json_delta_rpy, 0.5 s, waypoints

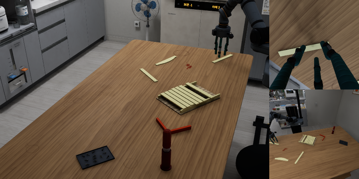R 459 -380 56, 0 0 -100, -3 100 0, 56. Base. Camera 183 1760 945, 35 -80 -49, -92 -39 -2

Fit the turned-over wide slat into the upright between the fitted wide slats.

{"arm": {"position": {"x": 0.3, "y": 1.1, "z": -39.4}, "rotation": {"roll": 0.0, "pitch": 0.0, "yaw": -0.5}}}
